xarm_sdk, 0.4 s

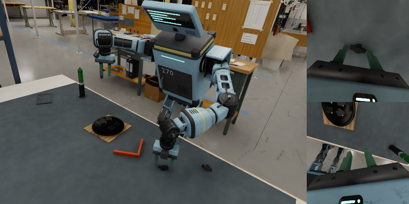R 442 -295 1038, -1 1 -100, 49 -87 -1, 37. L 593 284 783, -1 0 -100, -38 93 0, 60. Base. Camera 1191 592 1466, -73 -50 -47, -60 79 10
right.set_servo_cartesian([441.8, -294.6, 1037.7, -179.2, 0.0, 29.4])
right.set_gripper_position(282)
left.set_servo_cartesian([593.4, 283.7, 783.1, 180.0, -0.5, -157.7])
left.set_gripper_position(461)
base.move(0.0, 0.0, 0.0)

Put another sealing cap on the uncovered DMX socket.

right.set_servo_cartesian([442.1, -294.5, 1037.8, -179.2, 0.0, 29.4])
left.set_servo_cartesian([593.6, 283.4, 771.9, 179.9, -0.5, -157.7])
